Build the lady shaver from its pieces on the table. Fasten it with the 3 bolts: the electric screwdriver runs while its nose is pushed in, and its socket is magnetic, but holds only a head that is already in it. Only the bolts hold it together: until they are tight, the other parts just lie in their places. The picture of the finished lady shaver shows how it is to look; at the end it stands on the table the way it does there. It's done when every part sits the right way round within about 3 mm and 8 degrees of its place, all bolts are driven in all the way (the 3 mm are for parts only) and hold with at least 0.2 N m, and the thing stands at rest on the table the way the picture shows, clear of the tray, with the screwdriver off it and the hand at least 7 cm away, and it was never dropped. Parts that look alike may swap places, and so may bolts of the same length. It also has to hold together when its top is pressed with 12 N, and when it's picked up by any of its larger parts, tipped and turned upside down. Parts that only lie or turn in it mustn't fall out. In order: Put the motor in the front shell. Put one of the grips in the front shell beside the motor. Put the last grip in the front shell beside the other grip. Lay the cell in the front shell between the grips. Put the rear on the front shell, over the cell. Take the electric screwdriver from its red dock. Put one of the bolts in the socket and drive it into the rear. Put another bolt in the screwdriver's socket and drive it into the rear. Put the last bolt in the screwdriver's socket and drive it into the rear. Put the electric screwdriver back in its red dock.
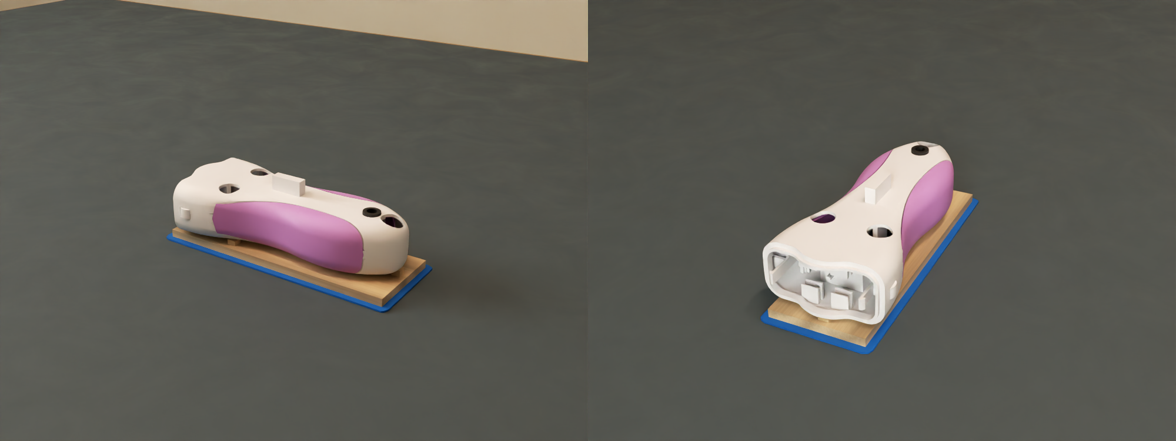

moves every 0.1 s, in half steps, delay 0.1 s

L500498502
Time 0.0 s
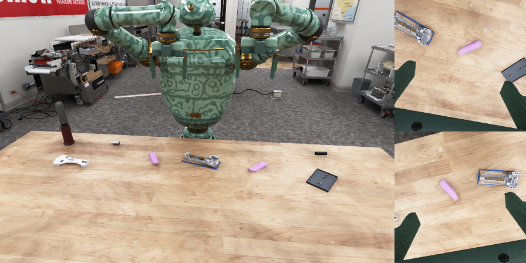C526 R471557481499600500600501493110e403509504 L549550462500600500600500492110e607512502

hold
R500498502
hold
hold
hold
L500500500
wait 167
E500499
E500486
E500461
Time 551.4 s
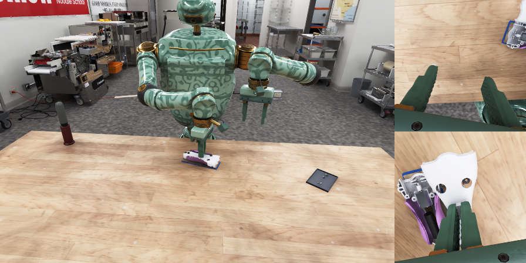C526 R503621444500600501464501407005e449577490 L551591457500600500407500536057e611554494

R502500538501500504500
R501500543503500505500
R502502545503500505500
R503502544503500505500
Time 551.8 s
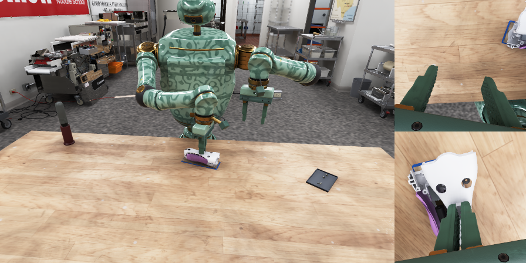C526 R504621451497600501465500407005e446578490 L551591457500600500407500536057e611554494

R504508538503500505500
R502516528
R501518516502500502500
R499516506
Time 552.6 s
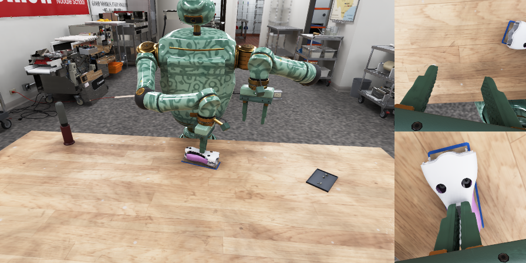C526 R505626459493600504465501407005e445581491 L552591457500600500407500536057e611554494

R498504502
R497502503
R494502501
R495502503
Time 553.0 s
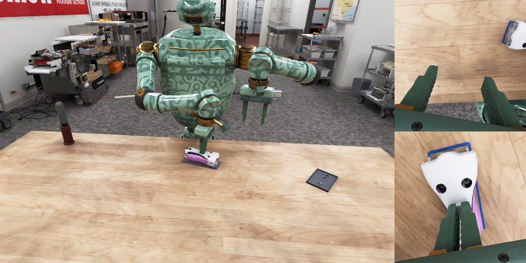C526 R504627460494600503464501407005e445582491 L552591457500600500407500536057e611554494

R496502501
R496502499
R495500497
hold
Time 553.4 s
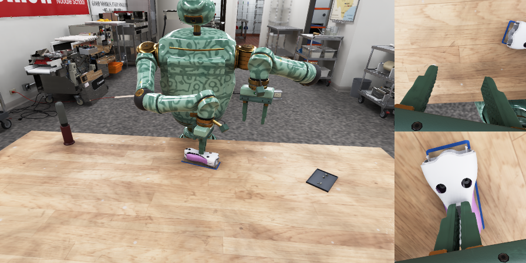C526 R504628460494600504465501406005e444582491 L552591457500600500407500536057e611554494

R498498502
R502500508
R502500510
hold
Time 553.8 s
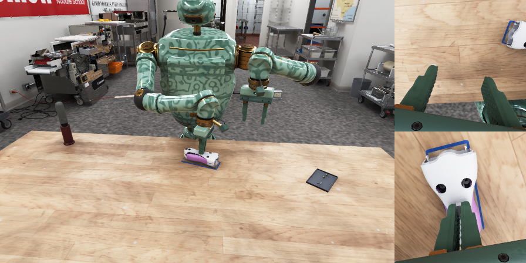C526 R504628460494600503464501407005e444582491 L552591457500600500407500536057e611554494

R497498503
R496498499
hold
R496500499500500500500
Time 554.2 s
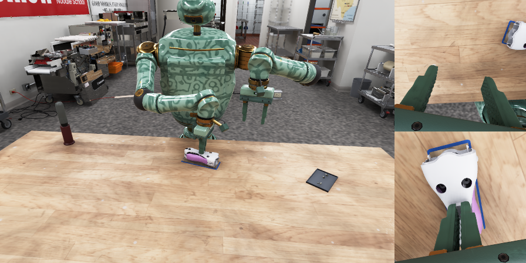C526 R504628460494600503465501406005e444582491 L552591457500600500407500536057e611554494

hold
hold
hold
hold
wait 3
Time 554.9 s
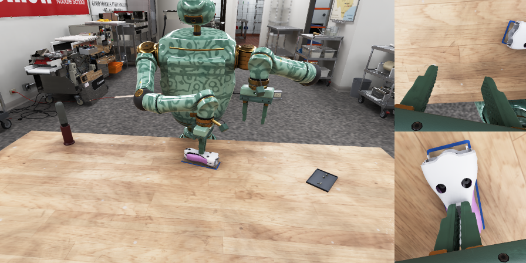C526 R504628460495600503465501406005e443583492 L552591457500600500407500536057e611554494

hold
hold
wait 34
R496500501500500500500
R496500501500500498500
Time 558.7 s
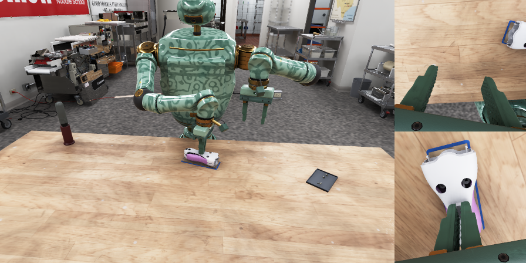C526 R504628460495600503465501406005e443583492 L552591457500600500407500536057e611554494

R496502501499500496500
R498502502497500497500
R498502502497500497500
R498502502
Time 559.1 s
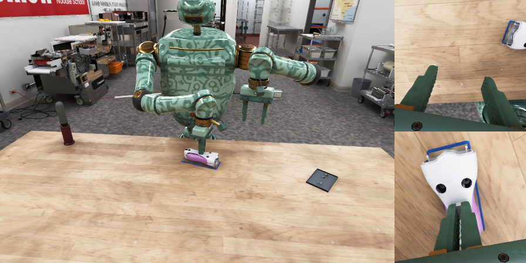C526 R504628460498600502465501406005e442584492 L552591457500600500407500536057e611554494

R498502502500500498500
R500502502
R500502500
hold
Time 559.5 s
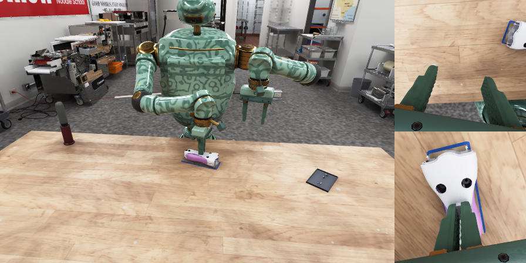C526 R504629460499600501465501406005e441585493 L552591457500600500407500536057e611554494

R500502500
hold
R502500502
hold
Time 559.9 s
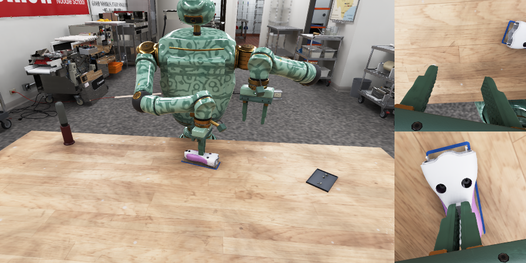C526 R504629460499600501465501406005e441585493 L551591457500600500407500536057e611554494

R502500500
R500500498
R498500500
R498500502
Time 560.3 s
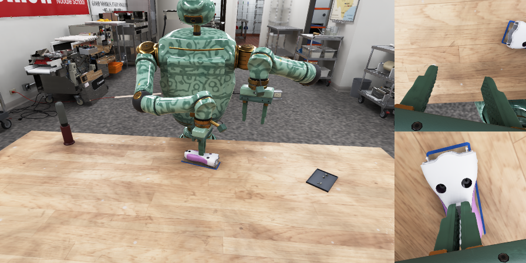C526 R504629460499600501465501406005e442585493 L551591457500600500407500536057e611554494

Re501508504
R501502504
hold
R500504502
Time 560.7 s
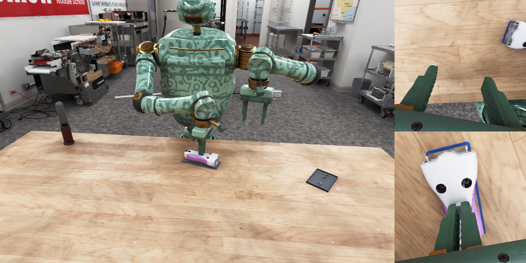C526 R504629460499600501465501406005e442586493 L551591457500600500407500536057e611554494

R500504500
hold
hold
hold
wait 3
